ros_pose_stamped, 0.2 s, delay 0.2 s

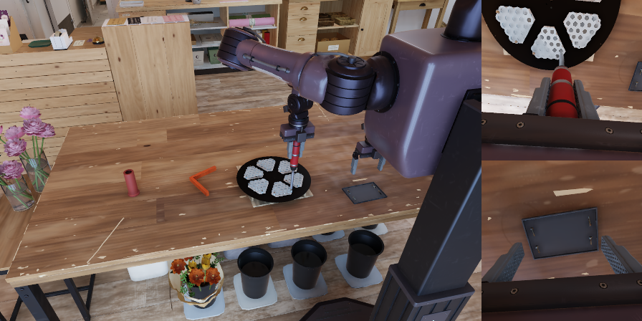R 406 -119 866, 0 0 -100, 0 -100 0, 104. L 422 180 968, 0 0 -100, 5 -100 0, 29. Base. Camera -520 563 1644, 80 -16 -58, -20 -98 -1
right_pose: {position: {x: 0.4064, y: -0.1190, z: 0.8657}, orientation: {x: 1.000, y: 0.002, z: 0.002, w: 0.000}}
right_gripper: {position: 0.1036}
left_pose: {position: {x: 0.4218, y: 0.1800, z: 0.9676}, orientation: {x: -1.000, y: -0.023, z: 0.000, w: 0.001}}
left_gripper: {position: 0.0293}
base: {forward: 0.0000, left: 0.0000, turn_left: 0.000}

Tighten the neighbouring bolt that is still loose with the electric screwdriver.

right_pose: {position: {x: 0.4058, y: -0.1200, z: 0.8646}, orientation: {x: 1.000, y: -0.016, z: 0.002, w: 0.001}}
right_gripper: {position: 0.0636}
left_pose: {position: {x: 0.4224, y: 0.1805, z: 0.9714}, orientation: {x: -1.000, y: -0.023, z: 0.001, w: 0.001}}
left_gripper: {position: 0.0003}
